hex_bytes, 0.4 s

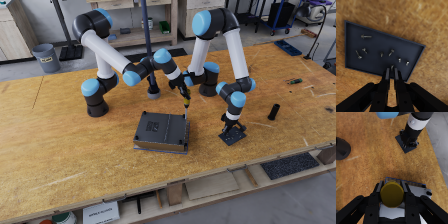R 95 731 916, 49 87 2, 5 -1 -100, 36. L 343 967 835, -3 100 5, -67 1 -74, 8. Camera 999, -1 69 73, 100 2 0

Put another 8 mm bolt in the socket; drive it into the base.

7FE7FE80A800800800B16803801833800800800E4F
